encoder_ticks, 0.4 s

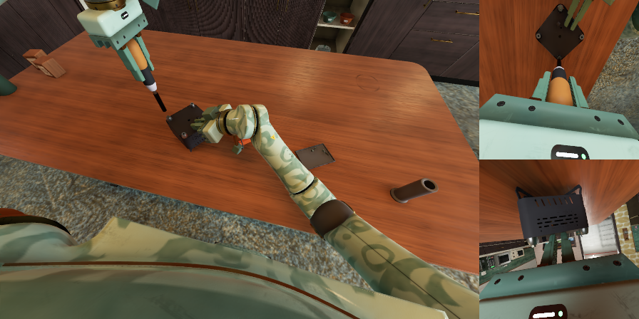R joints 48 -9 -51 87 -155 66 141, 486 232 96, 20 85 -49, -97 23 0, 10. L joints 115 62 -84 103 148 -132 1, 495 337 251, 0 0 -100, -100 0 0, 34. Torso joints 225. Base. Head 14 60. Camera 181 16 481, 48 12 -87, 24 -97 0
2592,1946,1471,3039,281,2804,3655,10,3355,2751,1097,3219,3728,541,2060,34,225,0,0,2048,2208,2734

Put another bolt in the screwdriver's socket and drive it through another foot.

2659,1997,1446,3094,291,2884,3612,10,3366,2747,1093,3214,3741,531,2068,0,225,0,0,2048,2208,2734
